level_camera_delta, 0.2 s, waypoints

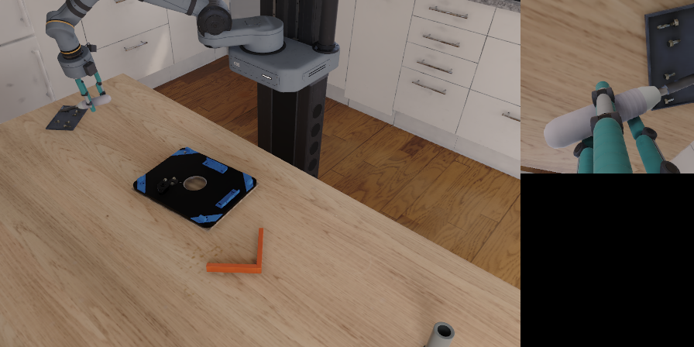R -574 824 1381, 7 98 18, -90 14 -42, 45. Base. Camera 1651, 0 64 77, 100 0 0

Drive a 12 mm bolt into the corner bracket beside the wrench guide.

R519480474489508498486 B500500500
